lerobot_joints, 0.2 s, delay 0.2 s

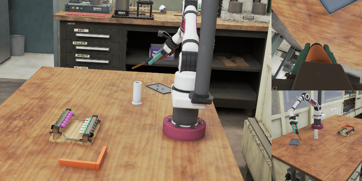R joints 91 49 78 45 56 37, 144 -567 147, 64 -33 -70, 18 94 -28, 32. Camera 150 1472 652, 3 -95 -31, -100 -5 5
{"j1.pos": 91.4, "j2.pos": 49.3, "j3.pos": 78.1, "j4.pos": 45.5, "j5.pos": 55.7, "j6.pos": 37.2, "grip.pos": 40}

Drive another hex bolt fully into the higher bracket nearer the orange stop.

{"j1.pos": 93.4, "j2.pos": 46.6, "j3.pos": 87.1, "j4.pos": 59.2, "j5.pos": 51.9, "j6.pos": 52.9, "grip.pos": 0}
